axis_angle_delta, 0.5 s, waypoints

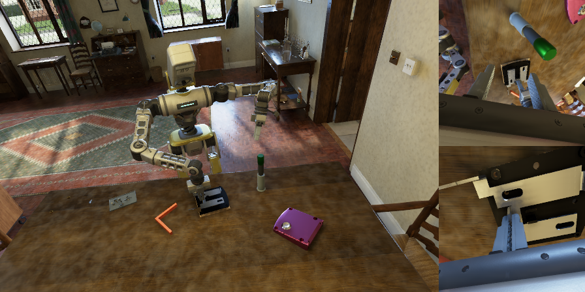R 482 -59 53, -1 1 -100, 3 100 1, 3. L 395 292 281, 26 -34 -91, 89 -28 36, 55. Base. Camera 1396 -130 987, -81 18 -57, 29 95 -11

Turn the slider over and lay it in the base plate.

right position: 0.0 0.0 -1.1; rotation: 0.90 -0.12 0.42 0.4; gripper: 0.0
left position: 0.0 0.0 0.0
base: 0.0 0.0 0.0
